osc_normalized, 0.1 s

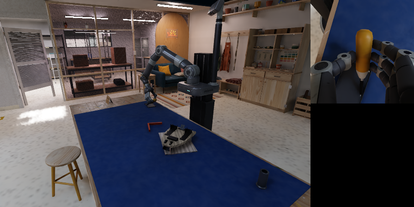R 249 -404 89, -7 55 -83, 99 17 2, 28, tips 0 -24 174, 30 27 179, 0 27 178, -30 28 178. Base. Camera 1134 1188 690, -47 -82 -33, -86 50 -2

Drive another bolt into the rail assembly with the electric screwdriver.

[-0.007, -0.026, 0.002, 0.000, 0.000, 0.000, 0.82, 0.000, 0.000, 0.000, 0.000, 0.000, 0.000, 0.000, 0.000, 0.000, 0.000, 0.000, 0.000, 0.000, 0.000, 0.000]
